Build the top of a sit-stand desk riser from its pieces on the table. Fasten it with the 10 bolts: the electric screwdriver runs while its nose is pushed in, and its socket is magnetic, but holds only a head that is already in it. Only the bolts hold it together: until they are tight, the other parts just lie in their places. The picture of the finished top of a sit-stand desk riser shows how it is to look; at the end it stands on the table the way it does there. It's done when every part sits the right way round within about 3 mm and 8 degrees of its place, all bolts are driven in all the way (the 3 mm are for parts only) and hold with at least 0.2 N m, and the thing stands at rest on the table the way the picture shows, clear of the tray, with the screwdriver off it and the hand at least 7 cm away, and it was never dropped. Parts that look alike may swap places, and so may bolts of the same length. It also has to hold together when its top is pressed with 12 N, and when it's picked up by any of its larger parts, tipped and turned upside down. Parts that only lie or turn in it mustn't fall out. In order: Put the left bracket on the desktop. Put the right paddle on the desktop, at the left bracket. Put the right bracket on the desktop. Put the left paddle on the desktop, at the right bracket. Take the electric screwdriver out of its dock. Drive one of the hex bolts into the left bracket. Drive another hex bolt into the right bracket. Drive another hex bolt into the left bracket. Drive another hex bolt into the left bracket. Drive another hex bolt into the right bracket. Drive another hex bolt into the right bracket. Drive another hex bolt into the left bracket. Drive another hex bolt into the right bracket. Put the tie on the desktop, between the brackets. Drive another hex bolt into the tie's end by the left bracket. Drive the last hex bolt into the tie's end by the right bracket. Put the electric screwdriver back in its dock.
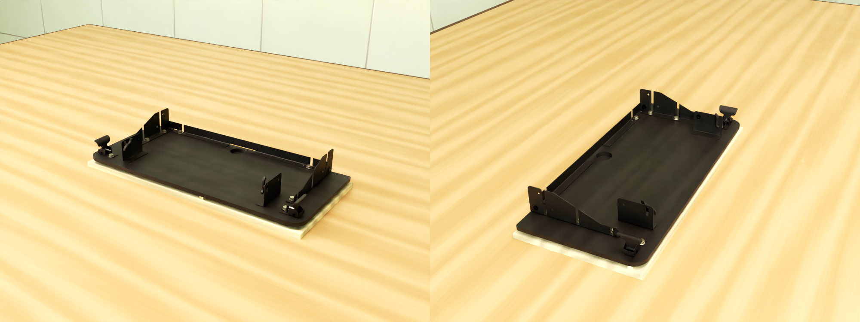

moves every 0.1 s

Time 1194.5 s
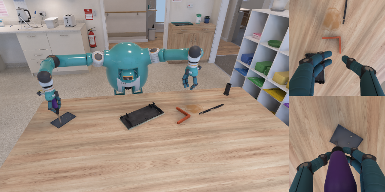C533 R356669473499600502501498600024t500480644i512522646m488521646e335616543 L573639494500600500553500415024t500521645i512480647m488480647e593607561

R500501501
R500501501
hold
R500500500
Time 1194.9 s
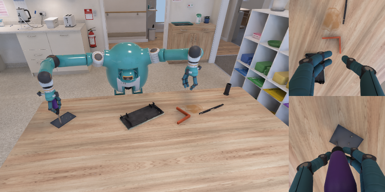C533 R355670474499600502500498600024t500480644i512522646m488521646e334616544 L573639494500600500553500415024t500521645i512480647m488480647e593607561

hold
hold
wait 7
R500500500
hold
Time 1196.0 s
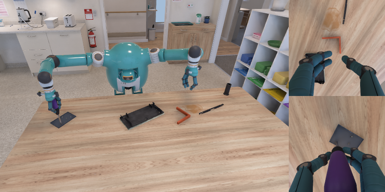C533 R355670474499600502500498600024t500480644i512522646m488521646e334616544 L573639494500600500553500415024t500521645i512480647m488480647e593607561

hold
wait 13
R499499500500501500500
R498499500500505500500
R496499501500512500500
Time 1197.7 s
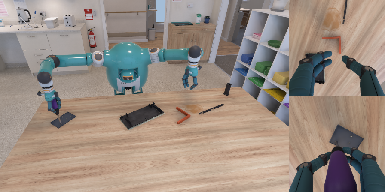C533 R355670474499600502506498600024t500480644i512522646m488521646e334616544 L573639494500600500553500415024t500521645i512480647m488480647e593607561

R494499501500521500500
R491499501500529500500e499494504
R490499501500533501500
R489499501500535501500
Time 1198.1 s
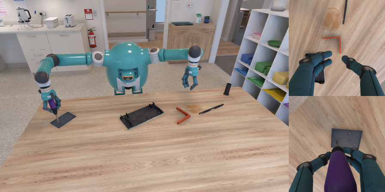C533 R351670474499600502548498588024t500480644i512522646m488521646e334614545 L573639494500600500553500415024t500521645i512480647m488480647e593607562

R489499501500535500500
R489499501500535500500
R489499502500535500500
R489499502500535500500
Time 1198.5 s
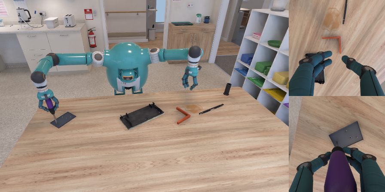C533 R346670475501600502585498552024t500480644i512522646m488521646e333613547 L573639494500600500553500415024t500521645i512480647m488480647e593607561

R489499501500536500500
R489499501500536500500
R490499502500535501500
R490499503500533501500
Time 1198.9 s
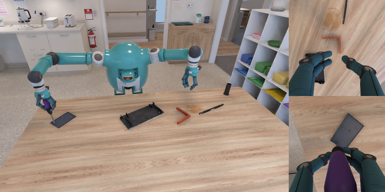C533 R342670475501600501600499502024t500480644i512522646m488521646e333612548 L573639494500600500553500415024t500521645i512480647m488480647e593607561

R490499502500528500500
R490499501500520500500
R492499501500510500500
R494499501
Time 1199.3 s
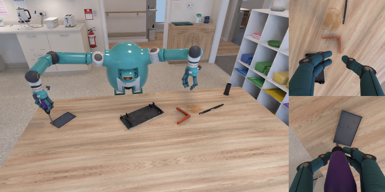C533 R338670476502600501597498477024t500480644i512522646m488521646e332611549 L573639494500600500553500415024t500521645i512480647m488480647e593607561

R495498501
R497497500
R499496500
R504495499500498502500
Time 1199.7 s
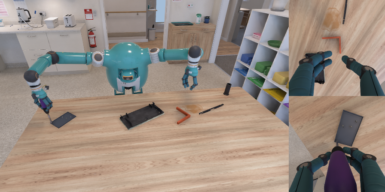C533 R337669476502600501597499478024t500480644i512522646m488521646e332611550 L573639494500600500553500415024t500521645i512480647m488480647e593607561

R514491497502490509500
R523491495505482515500
R528495493507478518500e512513473
R529501493509477519500
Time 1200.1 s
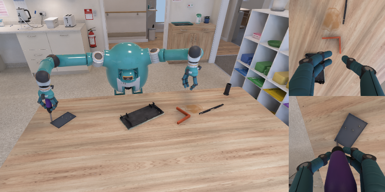C533 R346667474479597506598521505024t500480644i512522646m488521646e335615543 L573639494500600500553500415024t500521645i512480647m488480647e593607561

R530504493511477519500
R529506494513478518500e522513466
R528510494514479518500e526505466
R527512494515480518500e529500467
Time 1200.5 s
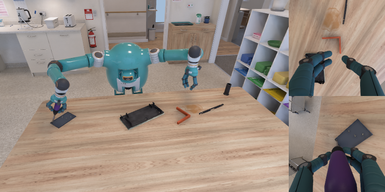C533 R358670471450585512581542541024t500480644i512522646m488521646e345620528 L573639494500600500553500415024t500521645i512480647m488480647e593608561

R525514495517481517500e533494468
R524517496519482516500e537491468
R523517495520483515500e541491468
R521520496521485516500e546498469 Le500503499
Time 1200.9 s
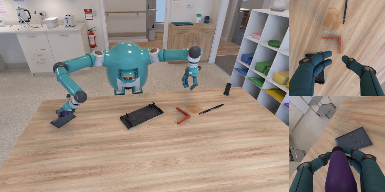C533 R367678469427566518555542572024t500480644i512522646m488521646e361617514 L573640494500600501553500415024t500521645i512480647m488480647e593608561

R520519496522486516500e550502472
R519520496522487515500e552507475
R515522498520490513500e545514481
R511516498515493509500e535513488
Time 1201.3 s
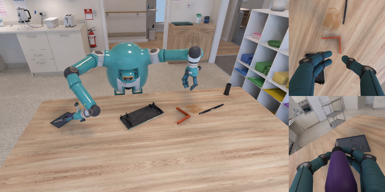C533 R374686468412542521534526590024t500480644i512522646m488521646e382621504 L573639494500600500553500415024t500521645i512480647m488480647e593608561

R507511499510496506500
R504509500506498503500e515507496
R501506501
hold
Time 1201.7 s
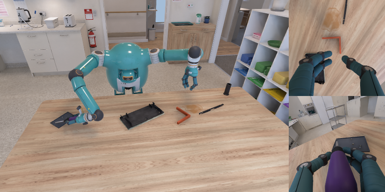C533 R375689468409537521530521593024t500480644i512522646m488521646e389624502 L573639494500600500553500415024t500521645i512480647m488480647e593608561

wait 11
R501500500
hold
hold
R500499500
hold
hold
hold
hold
hold
hold
hold
hold
hold
hold
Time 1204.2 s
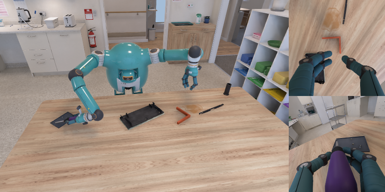C533 R375689468410537521530521593024t500480644i512522646m488521646e389624502 L573639494500600500553500415024t500521645i512480647m488480647e593608561

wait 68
R499499500501499500500
R496500501506497499500e502495500
R492501502511495497500e502492500
R489501502516493496500
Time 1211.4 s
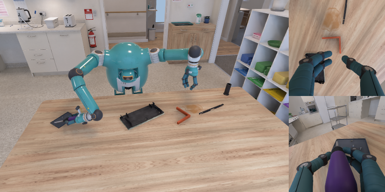C533 R373689468409537521527512596024t500480644i512522646m488521646e389622502 L573639494500600500553500415024t500521645i512480647m488480647e593607562

R487502502519493496500t500527487
R490502502513495497500
R495501501505498498500
R498500501
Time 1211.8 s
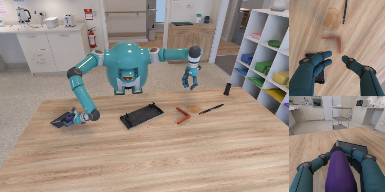C533 R369690469409537521520493598024t500480644i512522646m488521646e387622502 L573639494500600500553500415024t500521645i512480647m488480647e593607562

hold
hold
R500499500
hold
hold
hold
hold
hold
hold
hold
hold
R500500500
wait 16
R499500501
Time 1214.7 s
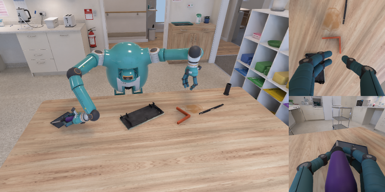C533 R369690469409537521520493598024t500480644i512522646m488521646e386622503 L573639494500600500553500415024t500521645i512480647m488480647e593607562

hold
R498500502
R498499502
R497499501499500501500
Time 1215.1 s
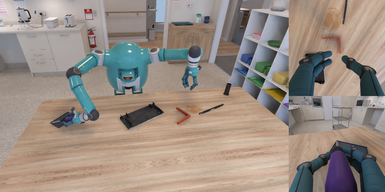C533 R368690470409537521520493598024t500480644i512522646m488521646e386622503 L573639494500600500553500415024t500521645i512480647m488480647e593607562

R498499501497501501500
R498500501495502501500
R499499501494503501500
R499499501493503501500
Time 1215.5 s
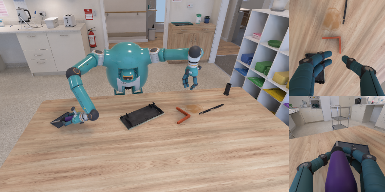C533 R367690470409537521523501597024t500480644i512522646m488521646e385621503 L573639494500600500553500415024t500521645i512480647m488480647e593607562

R499499501492503502500
R499500501491504502500
R499500501490504502500
R500499500490504502500e501497499
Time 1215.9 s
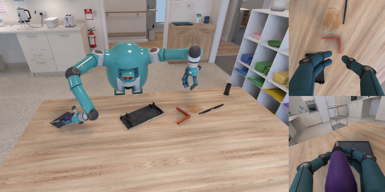C533 R367690470410537521528515595024t500480644i512522646m488521646e384622503 L573639494500600500553500415024t500521645i512480647m488480647e593607562

R500499500491504502500
R500499501492504502500
R500498501493503502500
R500499501495502501500
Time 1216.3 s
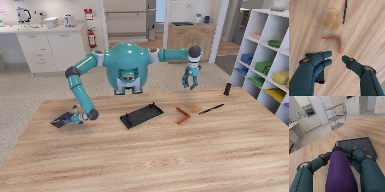C533 R367690470410537521532527591024t500480644i512522646m488521646e384621503 L573639494500600500553500415024t500521645i512480647m488480647e593607561

hold
hold
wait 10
R501498500
R505497499
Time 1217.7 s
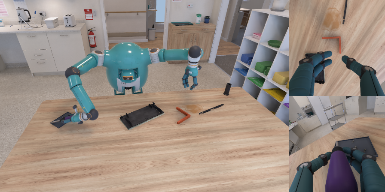C533 R367690470410537521533528590024t500480644i512522646m488521646e384621503 L573639494500600500553500415024t500521645i512480647m488480647e593607561

R511496497
R515495496
R515496496
R513497496
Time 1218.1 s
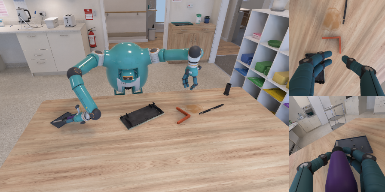C533 R372688469410537521533528590024t500480644i512522646m488521646e388621502 L573639494500600500553500415024t500521645i512480647m488480647e593607561

R509498497
R505498498
hold
R501499500
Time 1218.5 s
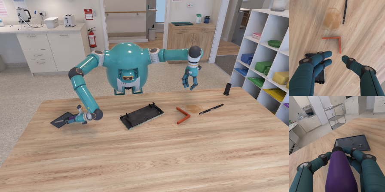C533 R375688468410537521533528590024t500480644i512522646m488521646e390622502 L573639494500600500553500415024t500521645i512480647m488480647e593607561

hold
hold
hold
hold
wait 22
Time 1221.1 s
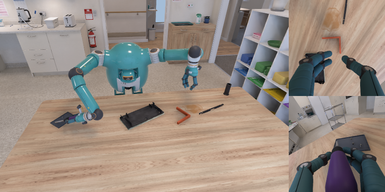C533 R375688468410537521533528590024t500480644i512522646m488521646e390622502 L573639494500600500553500415024t500521645i512480647m488480647e593607561

hold
hold
hold
hold
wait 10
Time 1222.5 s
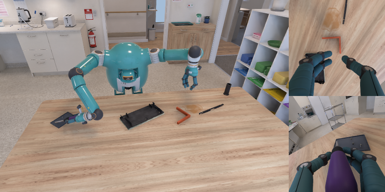C533 R375688468410537521533528590024t500480644i512522646m488521646e390622502 L573639494500600500553500415024t500521645i512480647m488480647e593607561

Rm500479493
hold
hold
Rm500479492
Ri500475490
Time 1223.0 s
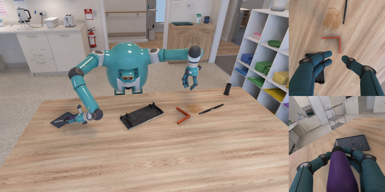C533 R375688468410537521533528590024t500480644i512522646m488521646e390622502 L573639494500600500553500415024t500521645i512480647m488480647e593607561

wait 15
Rt500526487
hold
hold
hold
hold
hold
hold
hold
hold
hold
hold
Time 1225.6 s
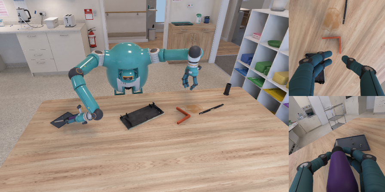C533 R375688468410537521533528590024t500480644i512522646m488521646e390622502 L573639494500600500553500415024t500521645i512480647m488480647e593607561

hold
Rm500478491
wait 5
Ri500476490
R501496500
R501487500e502486500
R503476501499499499500e502474501
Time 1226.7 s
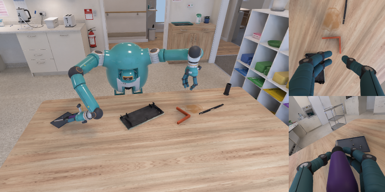C533 R375685468410537521532528590024t500480644i512522646m488521646e390619502 L573639494500600500553500415024t500521645i512480647m488480647e593607561

R514468507499495497500
R526466513499491494500e500458507
R536473517499489492500 Le500499500
R542479519499487490500e504467507
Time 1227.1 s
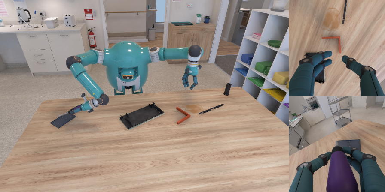C533 R387673474412546507522527594024t500480644i512522646m488521646e390603504 L573639495500600500553500415024t500521645i512480647m488480647e593605562

R542487523501484489500e498479507 Le500506498
R542478520500483487500
R537486523503482487500
R536477519502481486500
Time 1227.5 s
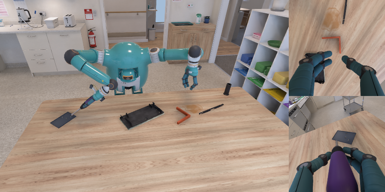C533 R405666482423562486500523597024t500480644i512522646m488521646e388594507 L573638494500600500553500415024t500521645i512480647m488480647e593607561

R532483520504480486500
R530484517505479486500
R528485514506479486500
R528485512508478486500e485487513
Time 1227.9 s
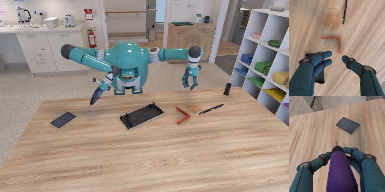C533 R418660489445578470474518595024t500480644i512522646m488521646e382587512 L573639494500600500553500415024t500521645i512480647m488480647e593607561

R527486509510477486500
R527486506511477487500
R528487502511477488500
R530489500512478489500
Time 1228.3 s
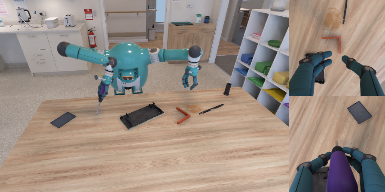C533 R431655491471591469445511583024t500480644i512522646m488521646e376584516 L573639495500600500553500415024t500521645i512480647m488480647e593608561

R532490497513478491500
R533491495513478492500e506501497
R536493493513479493500
R538494492512481494500
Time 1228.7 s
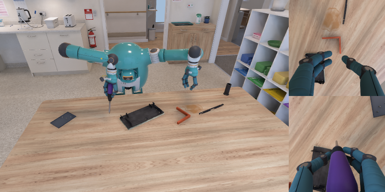C533 R446652489490598482423504563024t500480644i512522646m488521646e378585515 L573639495500600500553500415024t500521645i512480647m488480647e593608561

R541497491512482495500
R543500491511483497500e534508485
R544506493510485498500
R540513494508488498500
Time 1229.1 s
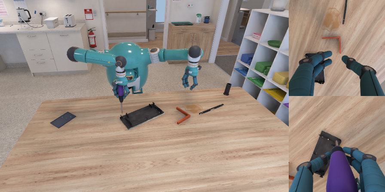C533 R465654486497600497410498544024t500480644i512522646m488521646e393590508 L573639494500600500553500415024t500521645i512480647m488480647e593607561

R524522496505492499500
R510524498502496499500e510512495
R501520499501498499500 Le500498501
R500512500
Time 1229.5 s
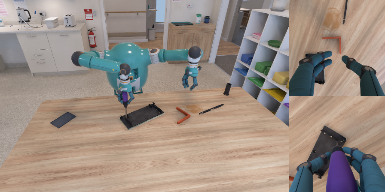C533 R469662485498600500407498538024t500480644i512522646m488521646e399596505 L573639494500600500553500415024t500521645i512480647m488480647e593608561

R500503500
hold
hold
hold
hold
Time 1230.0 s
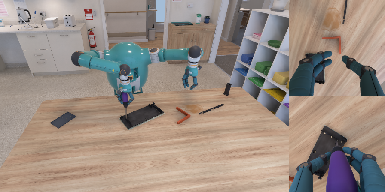C533 R469664485498600500407498538024t500480644i512522646m488521646e399596505 L573639494500600500553500415024t500521645i512480647m488480647e593607561

hold
hold
hold
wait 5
Rm500478490
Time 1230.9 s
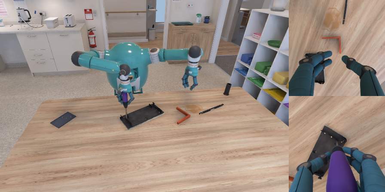C533 R469664485498600500407498538024t500480644i512522646m488521646e399596505 L573639494500600500553500415024t500521645i512480647m488480647e593607561

hold
hold
Rt500526488m500478491
hold
hold
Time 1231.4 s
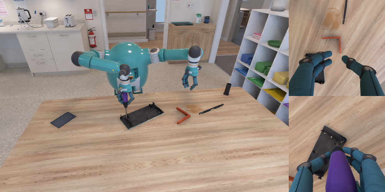C533 R469664485498600500407498538024t500480644i512522646m488520646e399596505 L573639494500600500553500415024t500521645i512480647m488480647e593607561

hold
hold
hold
hold
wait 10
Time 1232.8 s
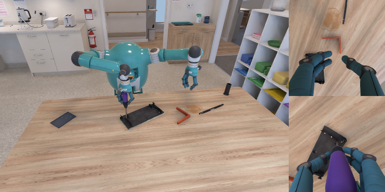C533 R469664485498600500407498538024t500480644i512522646m488520646e399596505 L573639494500600500553500415024t500521645i512480647m488480647e593607561

hold
hold
hold
hold
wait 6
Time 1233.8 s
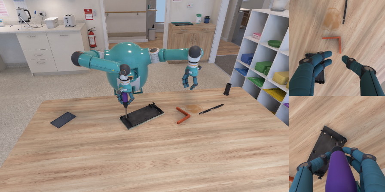C533 R469664485498600500407498538024t500480644i512522646m488520646e399596505 L573639494500600500553500415024t500521645i512480647m488480647e593607561

hold
hold
hold
hold
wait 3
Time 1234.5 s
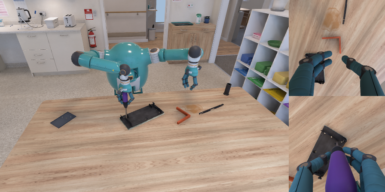C533 R469664485498600500407498538024t500480644i512522646m488520646e399596505 L573639494500600500553500415024t500521645i512480647m488480647e593607561

hold
hold
hold
hold
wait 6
